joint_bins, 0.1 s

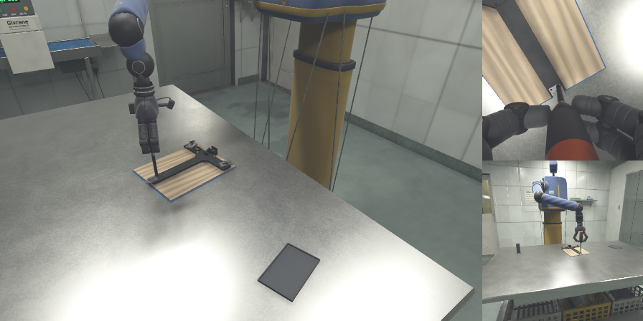R joints 72 4 -97 69 -70 -15 85, 793 165 141, 5 8 -100, 37 92 9, 21, tips 0 -23 158, 15 19 159, -15 21 160. Torso joints 947. Base. Camera 1057 1067 669, -47 -70 -54, -83 56 0

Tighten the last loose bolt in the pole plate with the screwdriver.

128 128 128 128 128 128 128 9 128 128 128 128 128 128 128 128 128 128 128 128 128
